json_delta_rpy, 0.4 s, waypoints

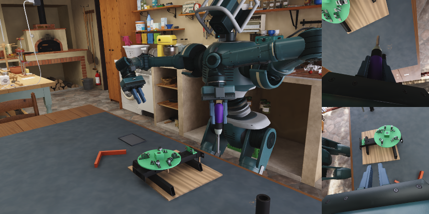R 399 -219 266, 0 64 -77, 100 0 0, 17. L 382 225 267, 21 24 -95, -76 65 0, 29. Base. Camera 1094 800 584, -60 -75 -28, -77 63 -5

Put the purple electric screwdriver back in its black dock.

{"right": {"position": {"x": 0.3, "y": 0.0, "z": -0.1}}, "left": {"position": {"x": 38.3, "y": 146.7, "z": 0.6}, "rotation": {"roll": 1.5, "pitch": -0.7, "yaw": 20.1}, "grip": 0.00}, "base": {"forward": 0.0, "left": 0.2, "turn_left": 0.0}}
